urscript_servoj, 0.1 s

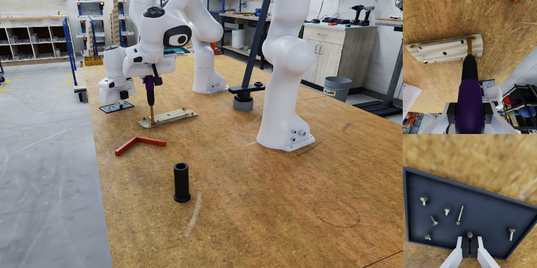R joints 12 32 2 130 -3 19 -108, 567 -227 15, 0 0 -100, -82 -57 0, 2. L joints 14 0 22 143 45 27 -89, 467 55 207, 4 -43 -90, 100 8 0, 34. Camera 692 1173 509, -33 -84 -44, -93 37 0
servoj([0.2153, 0.5512, 0.0334, 2.2655, -0.0488, 0.3244, -1.8850]) # right
rq_move(249) # right
servoj([0.2373, 0.0070, 0.3823, 2.4872, 0.7937, 0.4751, -1.5490]) # left
rq_move(147) # left

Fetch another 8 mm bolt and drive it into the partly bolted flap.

rq_move(254) # right
servoj([0.2376, 0.0069, 0.3828, 2.4880, 0.7935, 0.4724, -1.5492]) # left
rq_move(255) # left
